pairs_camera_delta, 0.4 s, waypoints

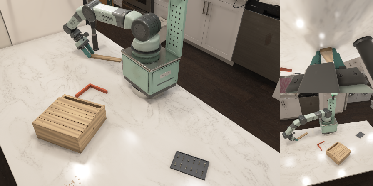R -348 -276 1787, 54 75 38, 30 -59 75, 40. Camera 913, 0 -78 -62

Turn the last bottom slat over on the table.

position x=+0 y=+0 z=+0 grip=-5
